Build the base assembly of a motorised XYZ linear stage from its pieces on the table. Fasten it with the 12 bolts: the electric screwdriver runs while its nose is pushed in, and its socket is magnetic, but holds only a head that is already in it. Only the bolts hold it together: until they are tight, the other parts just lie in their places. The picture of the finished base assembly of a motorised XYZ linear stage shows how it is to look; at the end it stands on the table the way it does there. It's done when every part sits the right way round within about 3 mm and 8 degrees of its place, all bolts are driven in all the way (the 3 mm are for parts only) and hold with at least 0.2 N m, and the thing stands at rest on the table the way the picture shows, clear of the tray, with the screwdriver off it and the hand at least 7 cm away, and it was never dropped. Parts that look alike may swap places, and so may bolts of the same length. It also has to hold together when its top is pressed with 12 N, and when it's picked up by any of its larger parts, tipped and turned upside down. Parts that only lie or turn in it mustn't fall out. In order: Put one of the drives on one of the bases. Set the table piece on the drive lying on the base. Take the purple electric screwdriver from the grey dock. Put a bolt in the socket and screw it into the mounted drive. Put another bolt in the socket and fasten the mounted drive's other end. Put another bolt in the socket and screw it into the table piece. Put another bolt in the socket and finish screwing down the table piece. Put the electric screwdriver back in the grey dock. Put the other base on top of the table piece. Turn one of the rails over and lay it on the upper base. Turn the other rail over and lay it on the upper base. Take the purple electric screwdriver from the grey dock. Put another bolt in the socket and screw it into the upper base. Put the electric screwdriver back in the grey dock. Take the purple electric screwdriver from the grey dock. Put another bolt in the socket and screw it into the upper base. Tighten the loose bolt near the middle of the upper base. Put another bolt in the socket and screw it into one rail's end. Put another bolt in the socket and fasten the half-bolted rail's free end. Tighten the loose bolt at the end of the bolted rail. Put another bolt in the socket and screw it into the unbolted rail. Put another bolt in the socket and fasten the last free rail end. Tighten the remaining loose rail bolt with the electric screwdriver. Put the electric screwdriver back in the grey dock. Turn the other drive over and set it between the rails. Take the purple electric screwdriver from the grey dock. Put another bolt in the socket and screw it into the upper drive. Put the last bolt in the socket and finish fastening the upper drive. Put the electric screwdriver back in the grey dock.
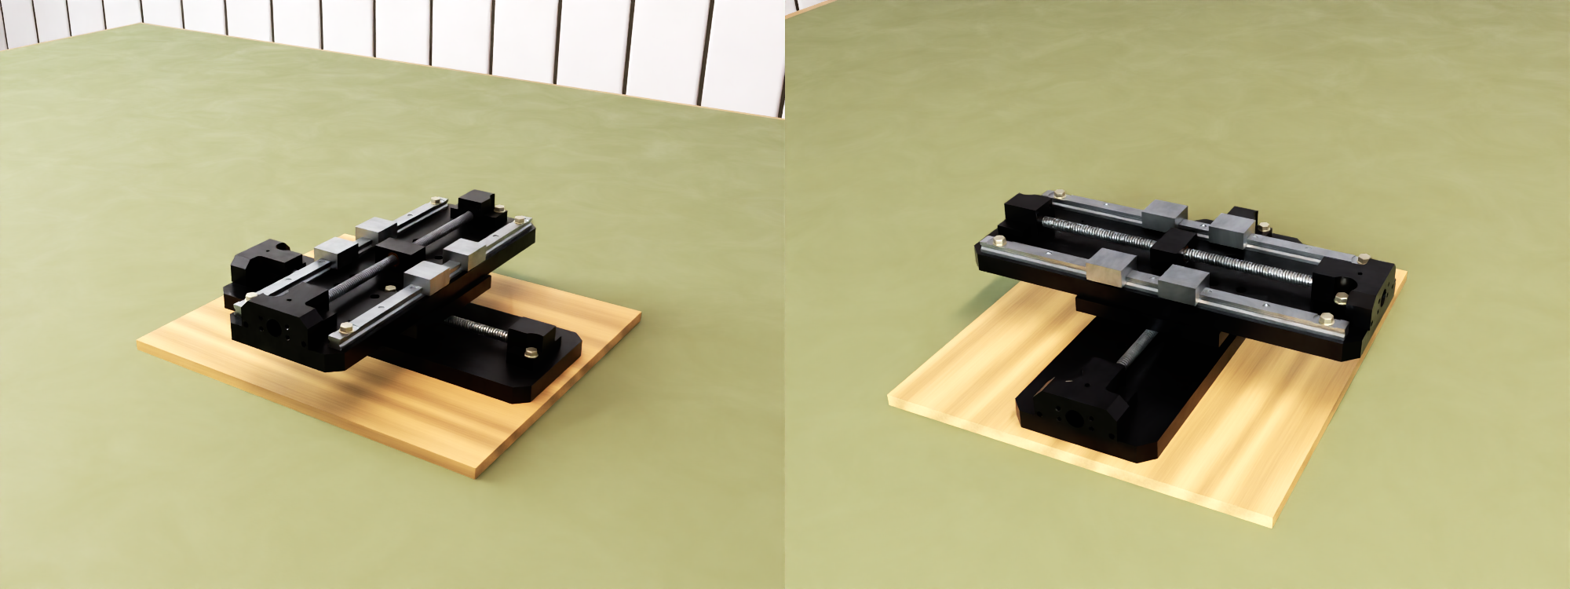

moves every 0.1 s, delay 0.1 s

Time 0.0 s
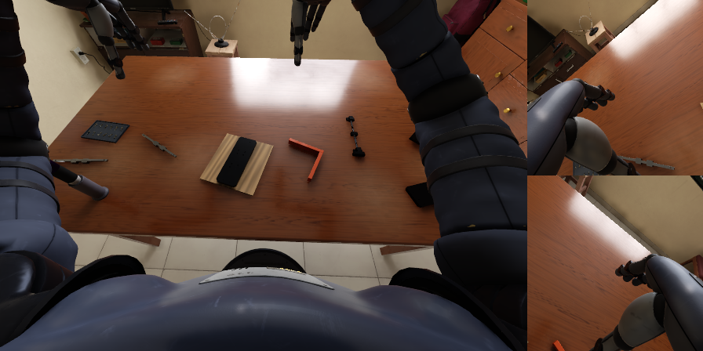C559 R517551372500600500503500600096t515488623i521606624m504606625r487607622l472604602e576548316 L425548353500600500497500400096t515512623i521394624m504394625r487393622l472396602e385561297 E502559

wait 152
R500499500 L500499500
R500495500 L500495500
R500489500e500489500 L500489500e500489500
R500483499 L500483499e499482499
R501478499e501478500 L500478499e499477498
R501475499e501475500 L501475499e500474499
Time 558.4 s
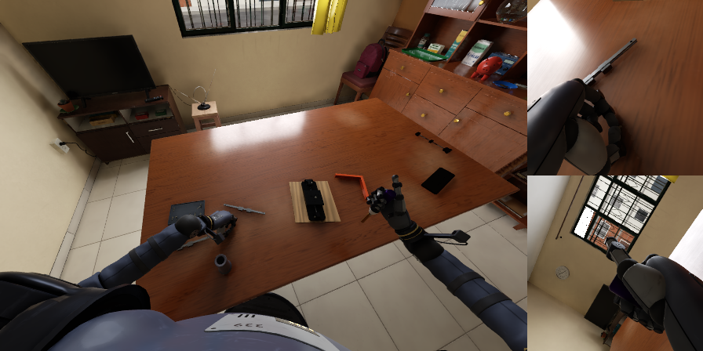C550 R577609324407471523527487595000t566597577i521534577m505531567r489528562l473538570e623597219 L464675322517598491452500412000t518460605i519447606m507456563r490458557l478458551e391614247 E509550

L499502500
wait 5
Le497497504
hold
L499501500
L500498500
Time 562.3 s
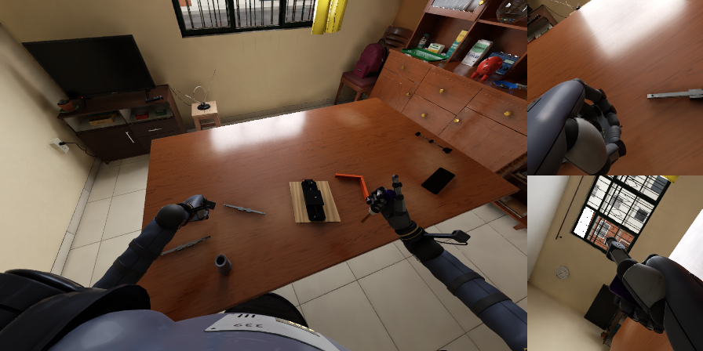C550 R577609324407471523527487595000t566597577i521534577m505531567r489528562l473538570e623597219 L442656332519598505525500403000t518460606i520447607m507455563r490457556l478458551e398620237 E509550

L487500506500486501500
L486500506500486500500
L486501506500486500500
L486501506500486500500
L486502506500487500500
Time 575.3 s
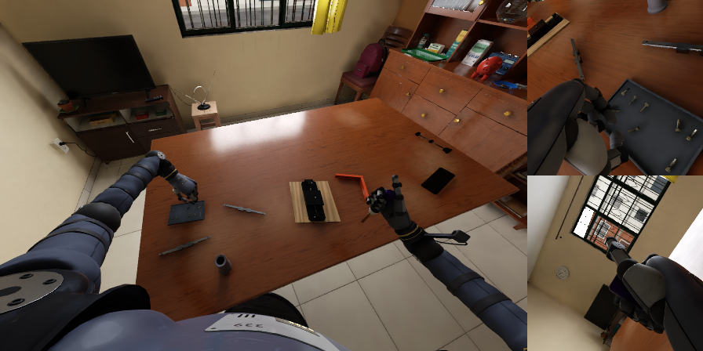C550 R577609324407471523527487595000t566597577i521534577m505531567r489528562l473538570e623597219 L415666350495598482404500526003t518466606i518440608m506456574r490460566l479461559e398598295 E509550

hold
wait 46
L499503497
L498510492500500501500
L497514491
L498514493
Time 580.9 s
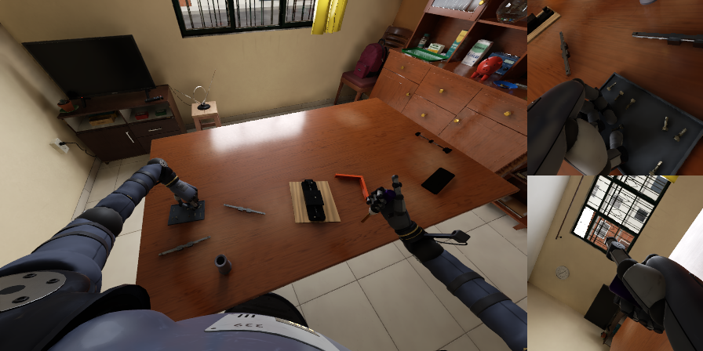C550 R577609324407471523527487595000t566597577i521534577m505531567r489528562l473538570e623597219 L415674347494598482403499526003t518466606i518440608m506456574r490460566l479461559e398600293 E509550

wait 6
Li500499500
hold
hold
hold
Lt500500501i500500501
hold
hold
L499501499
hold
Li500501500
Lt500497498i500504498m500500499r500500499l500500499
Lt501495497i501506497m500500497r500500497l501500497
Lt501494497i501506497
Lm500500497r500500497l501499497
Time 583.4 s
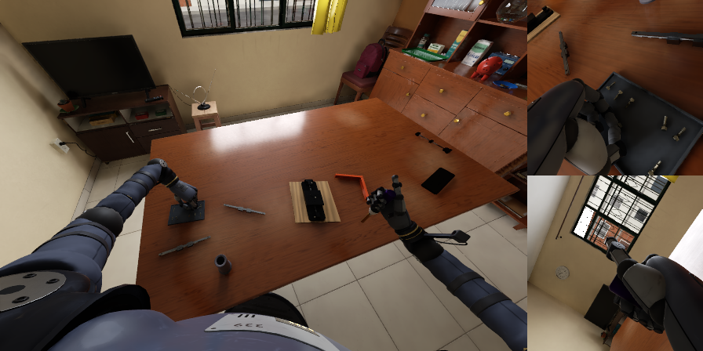C550 R577609324407471523527487595000t566597577i521534577m505531567r489528562l473538570e623597219 L414674347494598482403499526000t518460604i519446606m506456568r490460560l479461554e398600293 E509550

Lm500500497l500499498
Li500504499r500499498
Lt500496499m500499498l500499499
Lr499499499
Lm500499499
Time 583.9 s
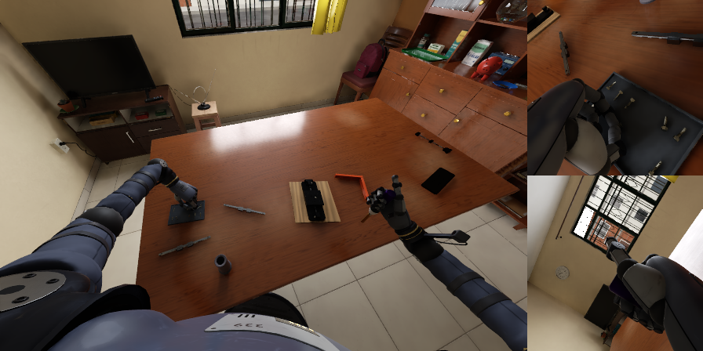C550 R577609324407471523527487595000t566597577i521534577m505531567r489528562l473538570e623597219 L414674347494598482403499526000t518460605i519447606m506456564r490459557l479459551e399600293 E509550

Lr500499499
Lr500499499
hold
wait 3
Le511512498
hold
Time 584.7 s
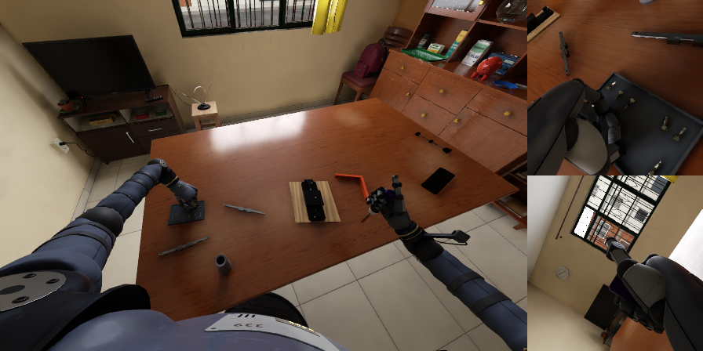C550 R577609324407471523527487595000t566597577i521534577m505531567r489528562l473538570e623597219 L414674347494598482403499526000t518460605i519447607m506455563r490457556l478459551e399600293 E509550

L500500499t501495498i501505498
L499497499
L499493499
L499490500t500495497
L500490500
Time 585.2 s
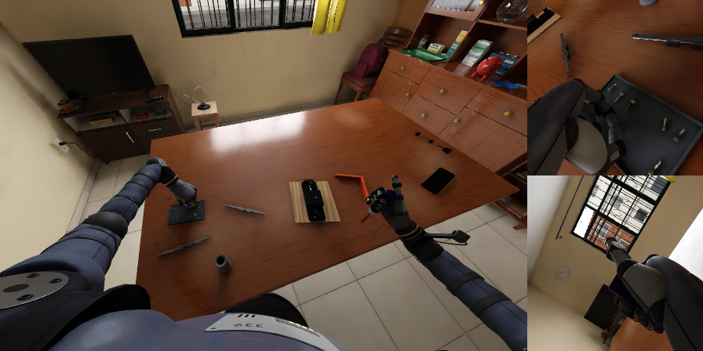C550 R577609324407471523527487595000t566597577i521534577m505531567r489528562l473538570e623597219 L414672346494598482403499526000t518460606i519447607m506455563r490457556l478459551e400603292 E509550

L500492500
L500496500499500500500
hold
hold
hold
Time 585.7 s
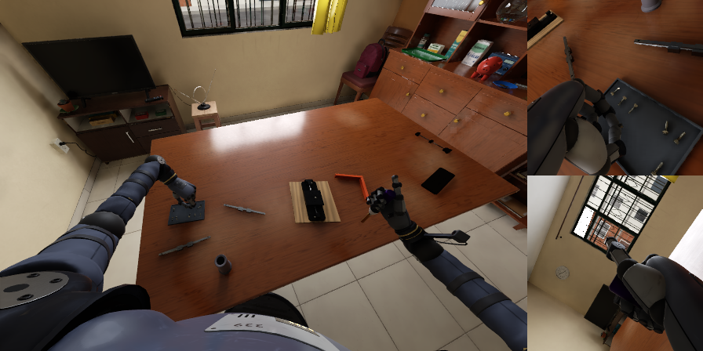C550 R577609324407471523527487595000t566597577i521534577m505531567r489528562l473538570e623597219 L414669346494598481403499526000t518460606i519447607m506455563r490457556l478459551e399602291 E509550

L500499500
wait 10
Lt501495497
hold
hold
hold
hold
hold
L500500500500496500500
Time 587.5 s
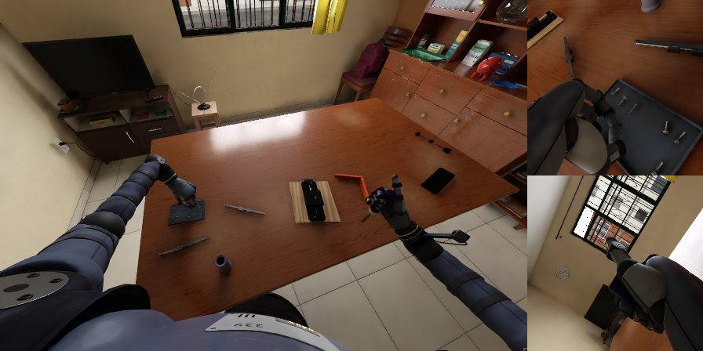C550 R577609324407471523527487595000t566597577i521534577m505531567r489528562l473538570e623597219 L414669347494598481403499526000t518460606i519447607m506455563r490457556l478459551e399602291 E509550

L499500500500491500500
L498501500500487500500
L498501500500486500500
L498501500501486500500
L498500501501487500500
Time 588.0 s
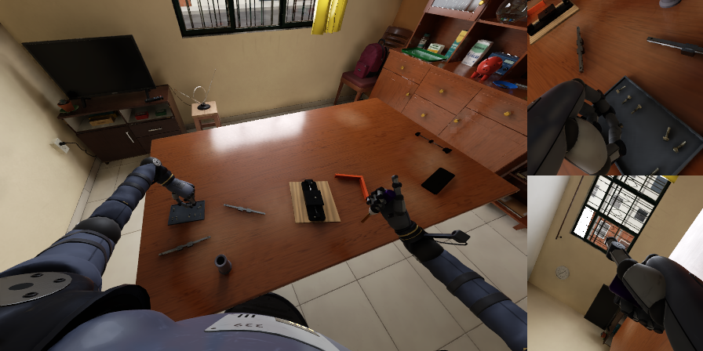C550 R577609324407471523527487595000t566597577i521534577m505531567r489528562l473538570e623597219 L414670347497598480400499510000t518460606i519447607m506455563r490457556l478459551e397604288 E509550

L499500500500487500500
L499501500500487499500
L498503500500488499500
L498505501500490500500
L498505501500493500500
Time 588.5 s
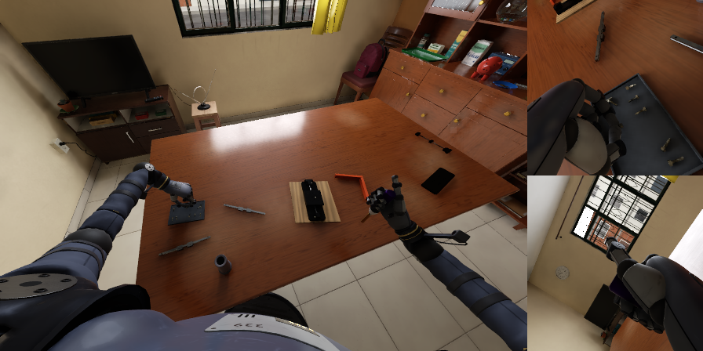C550 R577609324407471523527487595000t566597577i521534577m505531567r489528562l473538570e623597219 L413670347502598480401499486000t518460606i519447607m506455563r490457556l478459551e394606281 E509550

hold
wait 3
L500500499
hold
L500501500
L500503500
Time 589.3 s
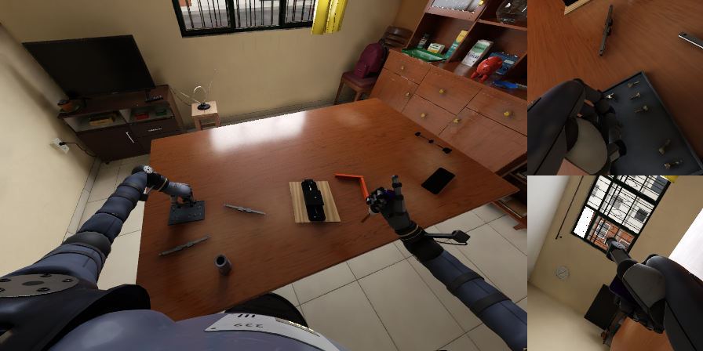C550 R577609324407471523527487595000t566597577i521534577m505531567r489528562l473538570e623597219 L413672347504598480402499480000t518460606i519447607m506455563r490457556l478459551e394606280 E509550

L501505499
L500505499
L500503499
Lt501496498i501504498
Lt500499499i500501499
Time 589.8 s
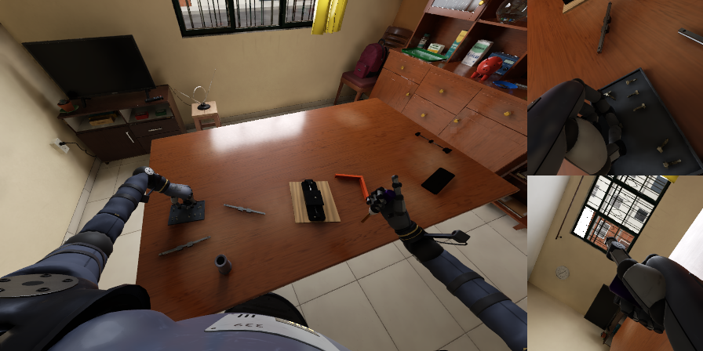C550 R577609324407471523527487595000t566597577i521534577m505531567r489528562l473538570e623597219 L413673347504598480402499480000t518460606i519447607m506455563r490457556l478459551e394607280 E509550

Lt500501500i500499500
Lt500502500i500498500
Lt500503500i500497500
Li499497500m500501503r500501502l500501502
Lt500503500i499496500m500501506r500503503l500501503
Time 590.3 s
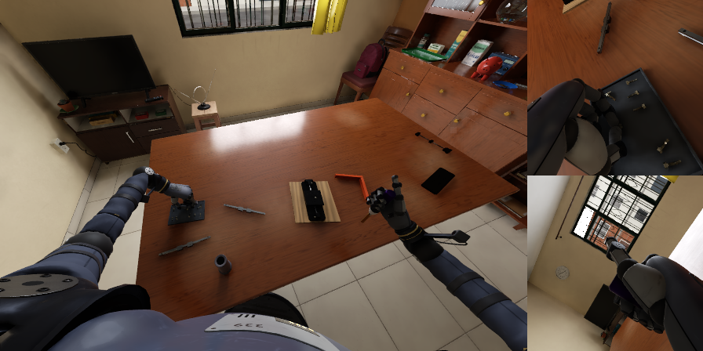C550 R577609324407471523527487595000t566597577i521534577m505531567r489528562l473538570e623597219 L413674347504598480402499480000t518461606i520445607m506455563r490457556l478459551e394607280 E509550

Lt499504501i499496501m500500507r500502506l501503504
Lm500500506r500501504l501501505
Lm500500505r500500503
Lm500500502r500500502l500500503
Lm500500502r500500502
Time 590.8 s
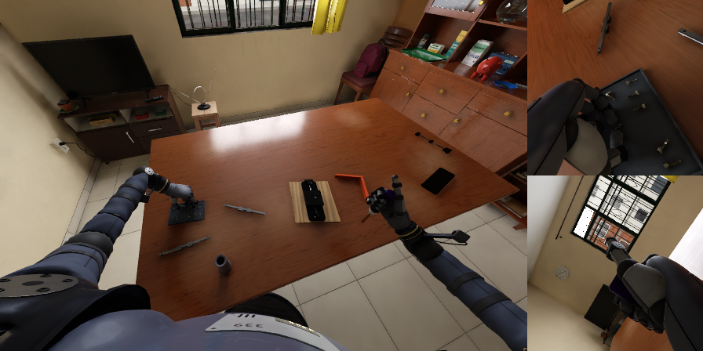C550 R577609324407471523527487595000t566597577i521534577m505531567r489528562l473538570e623597219 L413674347504598480402499480003t518466606i518440608m506456571r490460562l479461557e394607280 E509550

Lr500500502l500500502
L500495501r500500502
L499489502m500500501
L498485505
L498485508r500500501
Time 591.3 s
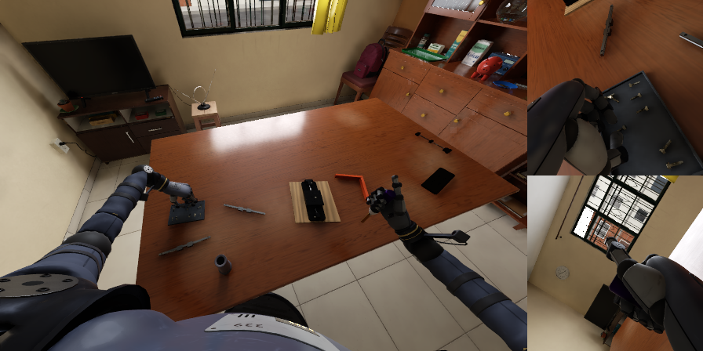C550 R577609324407471523527487595000t566597577i521534577m505531567r489528562l473538570e623597219 L413671348503598480402499480003t518466607i518440608m506456574r490460565l479461560e394606280 E509550

L499487508
L499491505
L499496502
hold
L500500500
